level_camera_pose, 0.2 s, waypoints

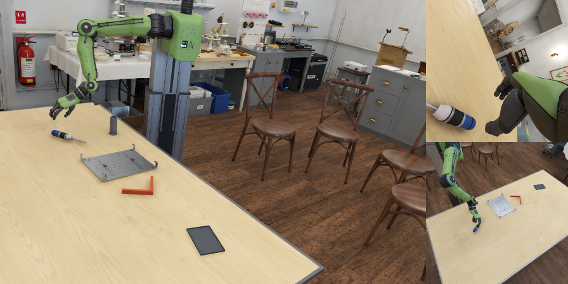R -671 771 1810, -48 86 16, -54 -14 -83, 58, tips 15 10 125, 23 83 125, 6 84 125, -10 40 66. Base. Camera 1657, 6 40 91, 99 -15 0
R332693703452586516446486417058t500500500i500500500m500500500r500500500 B500500500

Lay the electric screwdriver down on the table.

R328687705441579519445477420058t500499500
